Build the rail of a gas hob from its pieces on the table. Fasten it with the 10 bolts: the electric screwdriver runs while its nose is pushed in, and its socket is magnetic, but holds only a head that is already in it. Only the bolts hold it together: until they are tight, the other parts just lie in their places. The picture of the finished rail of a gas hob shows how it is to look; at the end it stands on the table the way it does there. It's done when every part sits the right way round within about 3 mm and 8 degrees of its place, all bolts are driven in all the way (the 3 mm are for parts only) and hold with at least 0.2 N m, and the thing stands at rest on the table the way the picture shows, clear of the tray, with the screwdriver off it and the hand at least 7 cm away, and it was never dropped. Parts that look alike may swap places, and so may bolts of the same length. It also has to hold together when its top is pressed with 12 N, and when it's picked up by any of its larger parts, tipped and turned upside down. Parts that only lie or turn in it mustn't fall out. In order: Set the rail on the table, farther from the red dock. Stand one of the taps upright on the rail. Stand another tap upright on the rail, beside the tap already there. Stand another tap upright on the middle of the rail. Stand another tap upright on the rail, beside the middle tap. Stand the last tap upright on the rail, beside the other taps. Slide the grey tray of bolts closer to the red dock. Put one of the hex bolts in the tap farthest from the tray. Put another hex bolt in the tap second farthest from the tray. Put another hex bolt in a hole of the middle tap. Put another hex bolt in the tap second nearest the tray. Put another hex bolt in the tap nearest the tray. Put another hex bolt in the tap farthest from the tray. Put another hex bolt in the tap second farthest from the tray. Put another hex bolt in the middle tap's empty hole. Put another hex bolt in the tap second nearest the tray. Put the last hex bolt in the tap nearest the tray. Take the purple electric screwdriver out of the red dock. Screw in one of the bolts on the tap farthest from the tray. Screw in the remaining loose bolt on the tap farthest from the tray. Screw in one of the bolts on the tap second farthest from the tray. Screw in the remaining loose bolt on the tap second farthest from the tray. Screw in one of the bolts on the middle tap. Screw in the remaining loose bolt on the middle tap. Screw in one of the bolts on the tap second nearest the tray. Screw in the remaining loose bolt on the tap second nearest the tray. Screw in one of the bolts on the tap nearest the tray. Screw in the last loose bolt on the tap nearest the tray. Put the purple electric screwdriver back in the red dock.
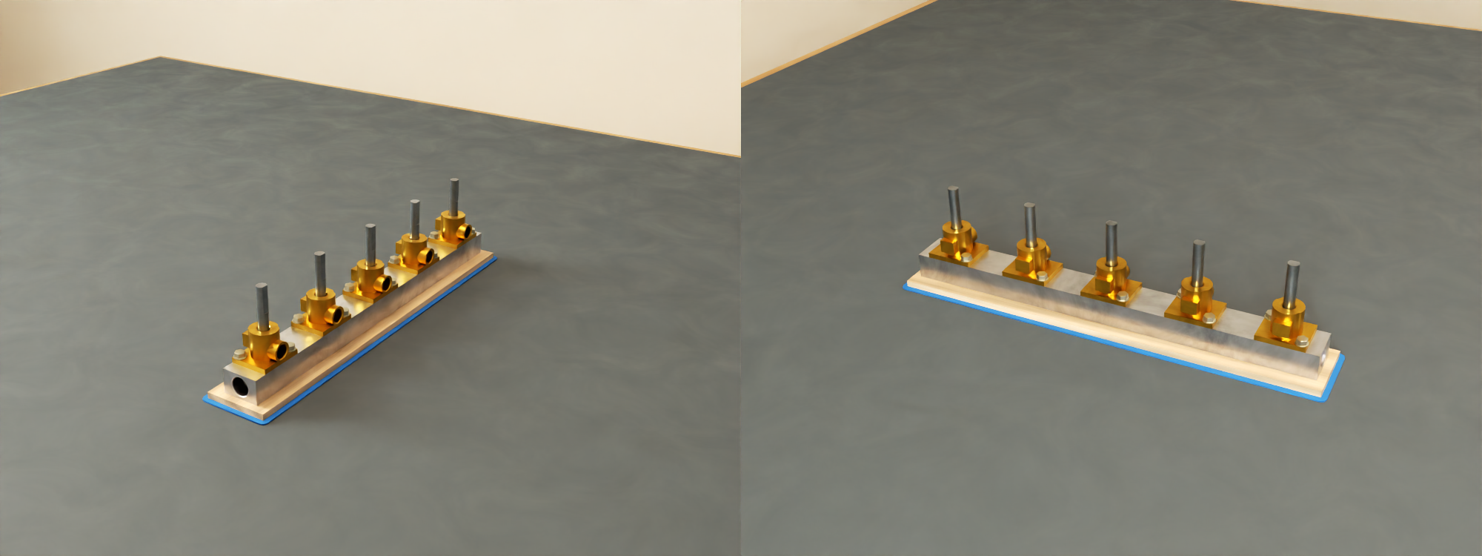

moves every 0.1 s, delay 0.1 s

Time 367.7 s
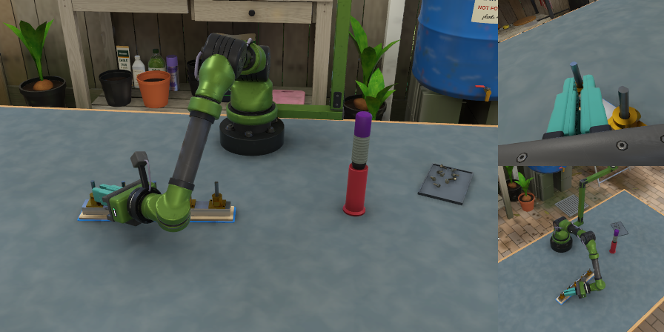C530 R419654491424521561564504577008e486586504

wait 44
R500501499
R500502499
R500502499
R499502499
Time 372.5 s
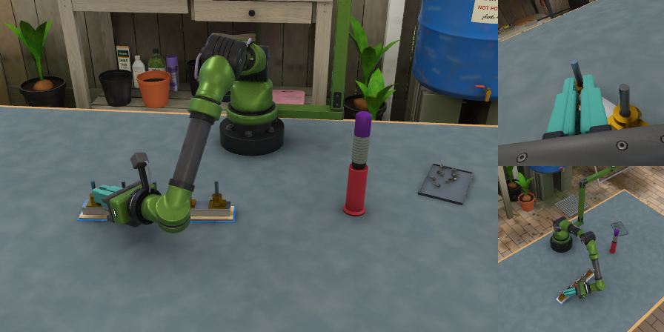C530 R419655491424521562564504577008e486587504

hold
hold
R499500501
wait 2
R500501500
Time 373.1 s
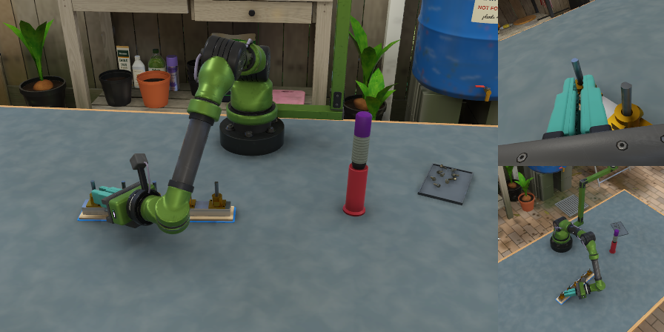C530 R419655490424521561563504577008e486587504

hold
R500501500
R499502500
hold
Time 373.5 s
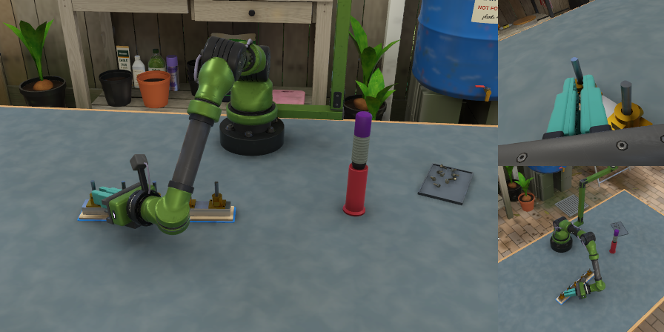C530 R419656490424521561563504577008e486588504

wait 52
R499501500500500500515
R499501500500500500504
R499500500
R500498499
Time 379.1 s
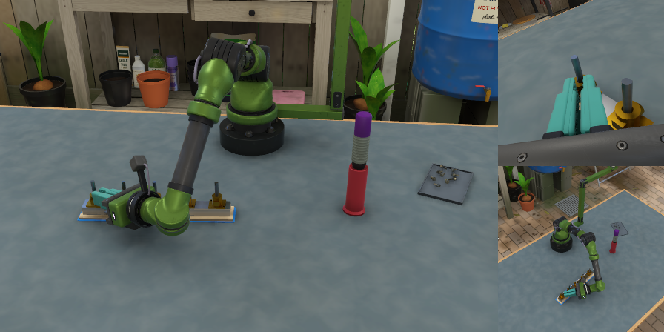C530 R419656490424521562564504577008e485588504

R502497498
R506495495500499500500
R509492492499498500503
R515491486499496498500
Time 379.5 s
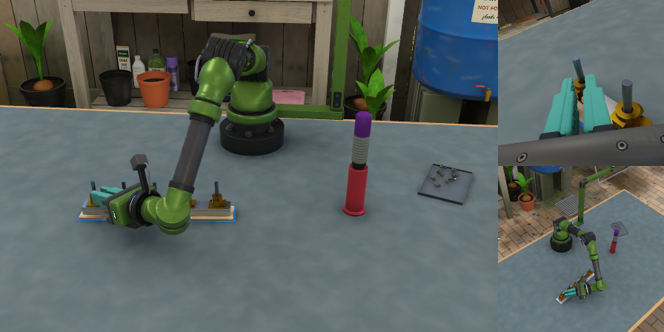C530 R420655489424521561563504577012e486587504

R521492480500494495500
R527494475500491492500
R533497472500489490500e512487505
R539499471501486488500
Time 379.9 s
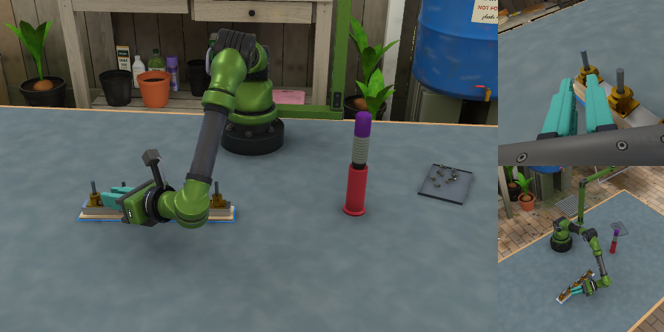C530 R428652481420527554556501583015e492583505

R543499471502485487500
R546499473503485487500
R547499475503484487500
R550499476503484487500
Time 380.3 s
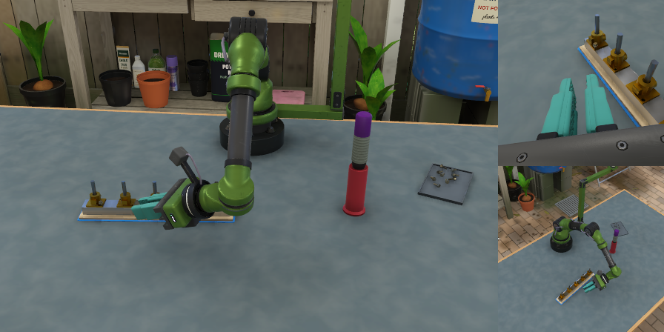C530 R446651469417541537536489593015e498578507

R553499476504484487500
R554500478505483488500e512493505
R554500481505483488500
R553501484505483488500
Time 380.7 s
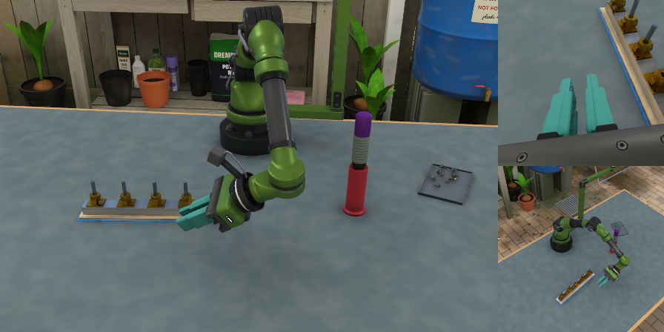C530 R469651459419555520509479597015e505573510

R552501486506482488500
R552501490506482489500
R553502494506482489500
R554502498507482489500
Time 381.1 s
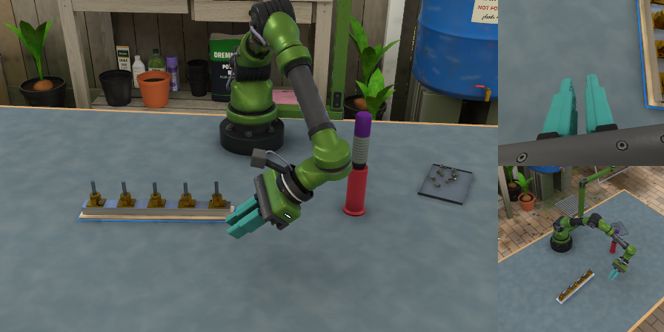C530 R492651453426567504480472594015e510571512

R554501501507482489500e506495505
R555502504507481490500
R555503506508481490500
R554503509508481490500
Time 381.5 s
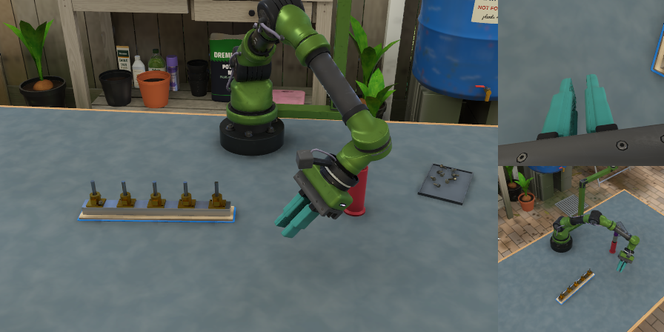C530 R515652453438578493450468581015e514569514

R552502512508481490500
R553502515508481491500
R552502518508481491500
R551503522508480491500e504499502
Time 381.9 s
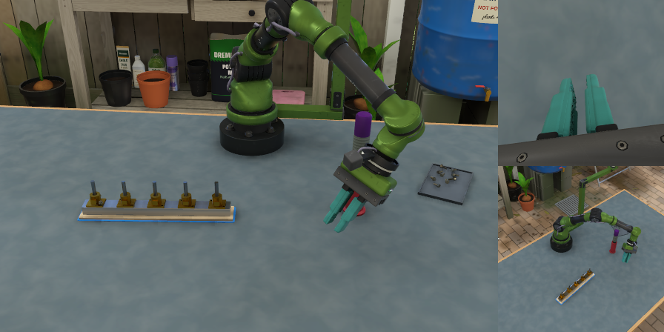C530 R539653458453587487425468559015e518568516

R548504525508480491500
R546504527508480492500
R546504529508480492500
R546505531509480492500
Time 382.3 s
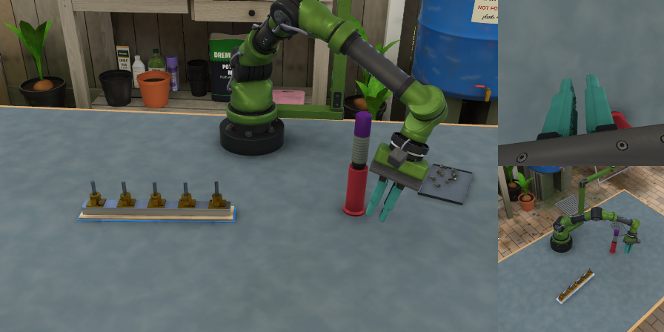C530 R560654469468594486408473530015e520568517

R545505533509480492500
R543505534509479493500
R540506537509479493500
R538506538509480493500
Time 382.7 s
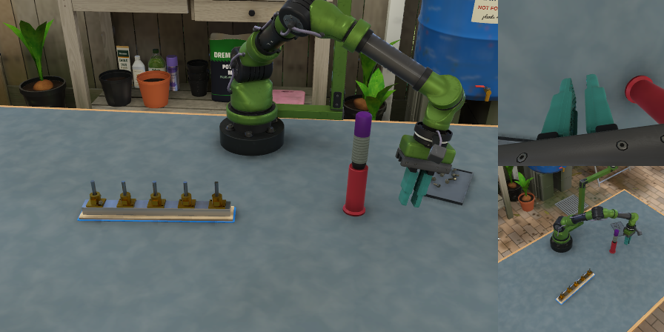C530 R579656483482598491402482497015e525569518

R536506540509480493500e508509497
R534507539508482494500
R531509537507484494500
R526509533505488496500
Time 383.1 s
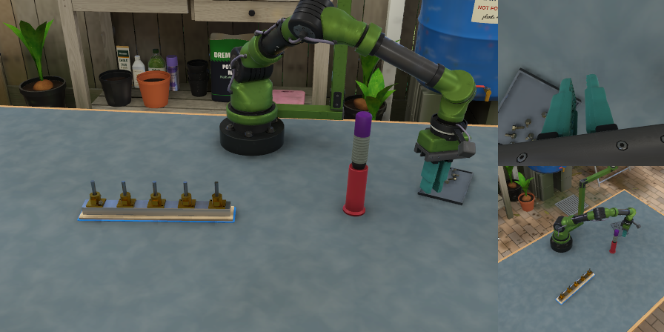C530 R595659500493600500406493467015e529573517

R518508527504492497500
R512505517502496498500
R507504509
R504502504500500500500
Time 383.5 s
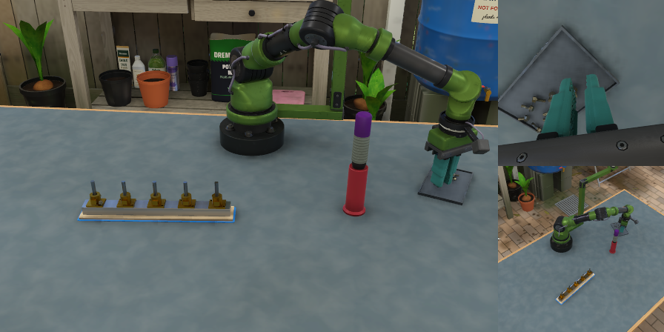C530 R603662511497600506411500454015e534576518

hold
hold
hold
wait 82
R500502500
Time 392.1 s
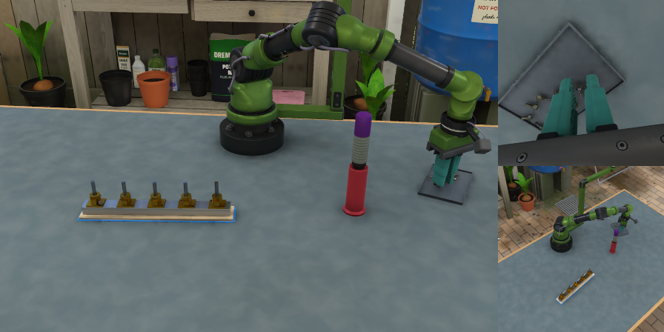C530 R604663512497600506411500454015e535576518

R501504501
R502507501
R502509501
R501509501
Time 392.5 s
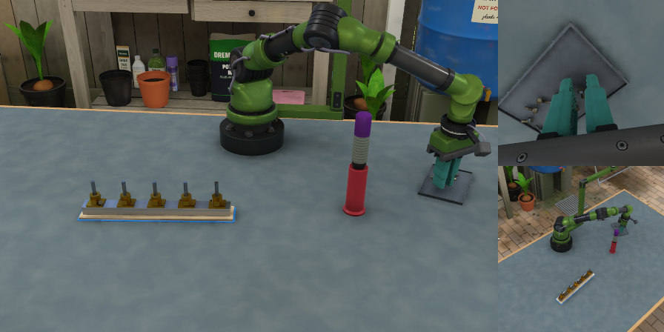C530 R605665512497600506411500454015e535577518

R500507501
hold
R500501500
R500500500500500500485
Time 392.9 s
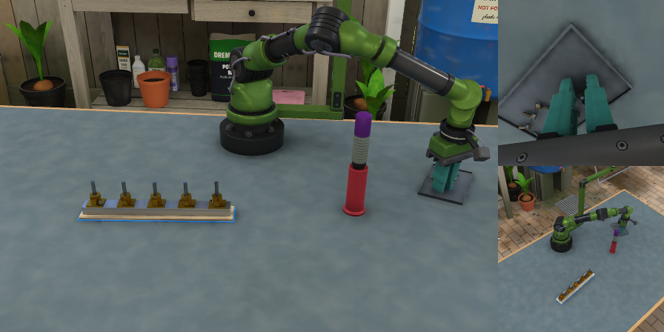C530 R605667513497600506411500454015e536579518

hold
hold
hold
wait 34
R500498499
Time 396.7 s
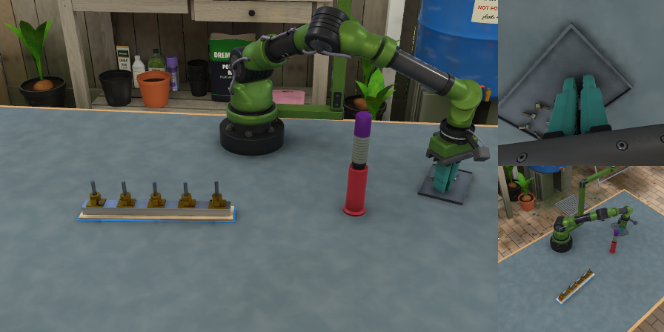C530 R605667513497600506411500454008e536579518

R500495498
R499491495500501500500
R496489491499503501500
R490487483497507502500
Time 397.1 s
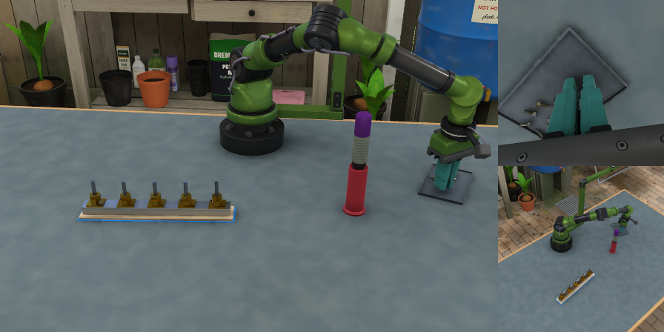C530 R605665511497600506411500455008e536578518

R485485475495510504500
R479486467494514505500e491493500
R474489461493518506500
R468490457492521507500
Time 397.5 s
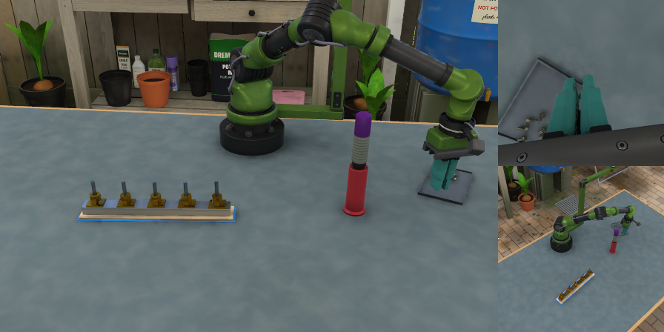C530 R597659499492600499404492472008e532574518

R465490455490522508500
R462489457490521508500
R460490461491521508500
R457491464491521508500
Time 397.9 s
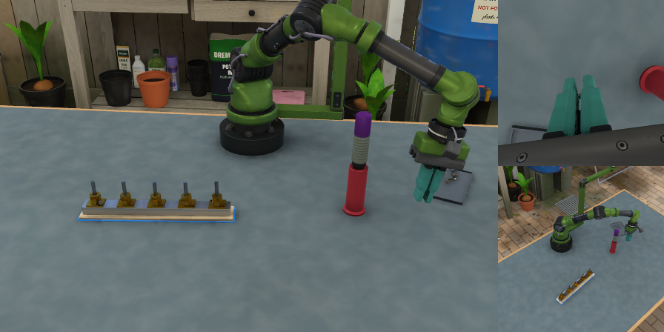C530 R582654481479597490402479505008e529571519

R456493466491521508500
R454495468491521508500
R451496471491521509500e490501495
R450495474491521509500
